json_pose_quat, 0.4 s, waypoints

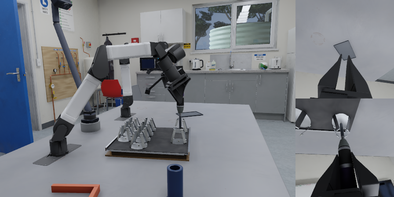R 466 9 169, 49 25 -84, -47 88 -1, 33. L 298 415 187, 24 0 -97, 0 100 0, 15. Camera 672 -941 344, -34 93 -16, 94 34 -3
{"right": {"position": [0.466, 0.009, 0.169], "rotation": [0.279, -0.235, 0.929, 0.066], "gripper": 0.033}, "left": {"position": [0.298, 0.415, 0.187], "rotation": [0.120, -0.001, 0.993, 0.001], "gripper": 0.015}}

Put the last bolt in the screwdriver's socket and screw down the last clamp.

{"right": {"position": [0.468, 0.011, 0.166], "rotation": [0.278, -0.235, 0.929, 0.066], "gripper": 0.023}, "left": {"rotation": [0.119, -0.003, 0.993, 0.000], "gripper": 0.016}}
